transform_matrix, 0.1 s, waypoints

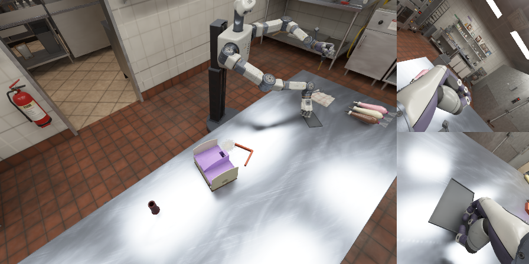R 701 -125 -1, 0 1 -100, 47 -88 -1, 3, tips 18 34 105, 18 60 108, 7 43 74, -10 40 66, -21 39 59. L 684 139 381, 30 -95 3, -95 -30 -5, 0, tips 18 -31 123, 21 -40 122, 5 -34 117, -10 -39 74, -22 -38 72. Base. Camera 626 -1421 1075, -39 54 -75, 85 52 -7
right matrix: 0.881 0.472 0.002 0.701 0.472 -0.881 0.009 -0.125 0.006 -0.007 -1.000 -0.001; gripper: 0.003; thumb: 0.018 0.034 0.105; index: 0.018 0.060 0.108; middle: 0.007 0.043 0.074; ring: -0.010 0.040 0.066; little: -0.021 0.039 0.059
left matrix: -0.054 -0.953 0.298 0.684 0.011 -0.299 -0.954 0.139 0.998 -0.048 0.027 0.381; gripper: 0.000; thumb: 0.018 -0.031 0.123; index: 0.021 -0.040 0.122; middle: 0.005 -0.034 0.117; ring: -0.010 -0.039 0.074; little: -0.022 -0.038 0.072
base: 0.000 0.000 0.000

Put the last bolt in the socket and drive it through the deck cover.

right matrix: 0.880 0.476 0.001 0.700 0.476 -0.880 0.005 -0.125 0.003 -0.004 -1.000 -0.003; gripper: 0.000; thumb: 0.017 0.038 0.107; index: 0.018 0.055 0.108; middle: 0.006 0.044 0.074; ring: -0.010 0.040 0.065; little: -0.021 0.039 0.058
left matrix: -0.046 -0.953 0.298 0.685 0.007 -0.299 -0.954 0.139 0.999 -0.042 0.020 0.382; thumb: 0.021 -0.049 0.117; index: 0.016 -0.026 0.113; middle: 0.005 -0.033 0.117; ring: -0.010 -0.040 0.066; little: -0.022 -0.039 0.060
base: 0.000 0.001 0.000
